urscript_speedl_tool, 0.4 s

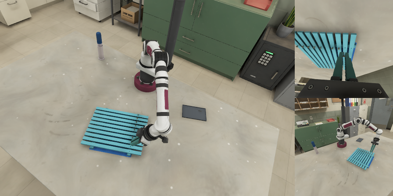R 4 832 429, -47 87 14, -24 3 -97, 6. Camera 902, 7 75 65, 100 -9 0

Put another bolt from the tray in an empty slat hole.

speedl(in_tool([0.009, 0.010, 0.041, -0.04, -0.06, 0.02]), a=5)
rq_move(255)
